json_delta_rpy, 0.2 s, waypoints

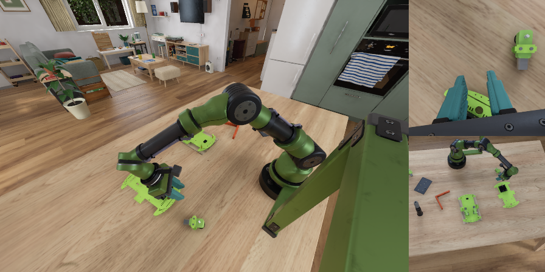R 259 331 69, -33 -35 -88, -74 68 0, 31. Camera 37 439 553, 50 -54 -67, -73 -68 0

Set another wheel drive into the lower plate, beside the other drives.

{"arm": {"position": {"x": -39.3, "y": 30.6, "z": -0.3}, "rotation": {"roll": 2.9, "pitch": -0.8, "yaw": -7.3}, "grip": 0.35}}
